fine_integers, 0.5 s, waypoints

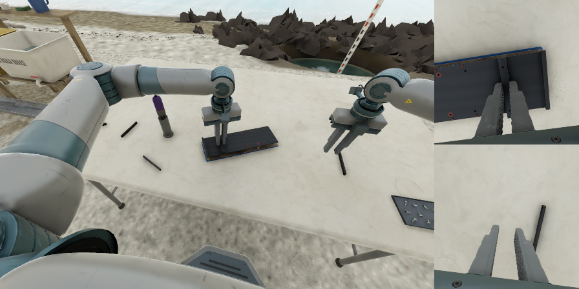R 605 -304 830, -1 0 -100, -1 -100 0, 26. L 566 114 806, 0 1 -100, -47 88 0, 11. Base. Head 14 50. Camera 130 18 1318, 62 16 -77, 24 -97 0
60501,-30360,82971,31403,-133,-92,2615,56560,11362,80551,-7671,30437,71,1074,0,0,0,2453,8729

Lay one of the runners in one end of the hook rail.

60511,-30375,82955,31403,-133,-94,2615,56340,11592,79915,-7668,30436,91,0,0,1,1,2424,8744
